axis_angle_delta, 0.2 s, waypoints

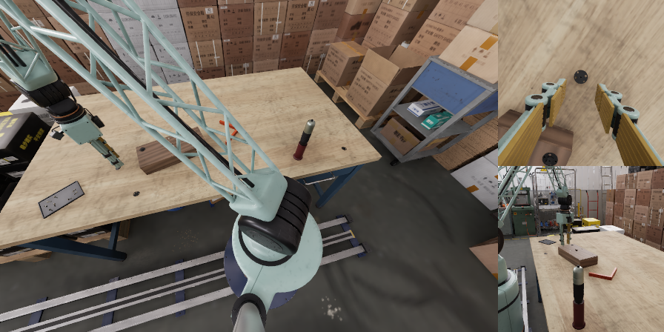R 787 64 55, 1 3 -100, 96 -29 0, 51. Base. Camera 16 148 668, 29 -49 -82, -86 -51 0

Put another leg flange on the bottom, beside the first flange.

position: -0.2 0.5 -1.6; rotation: 0.00 0.00 -1.00 5.5; gripper: 3.3
base: 0.0 0.0 0.0
